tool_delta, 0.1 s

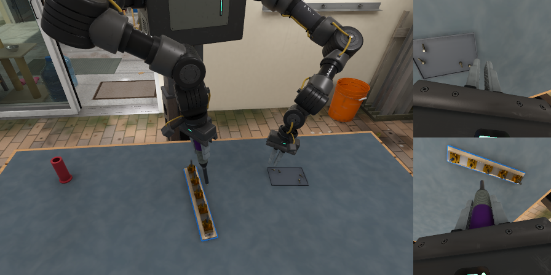R -9 523 562, 12 99 5, -70 5 72, 31. L 269 698 699, -22 97 -9, -93 -18 32, 11. Camera 777, 1 64 77, 100 -1 0

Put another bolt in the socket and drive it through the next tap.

R512506501498508535469 L475478501516489477500
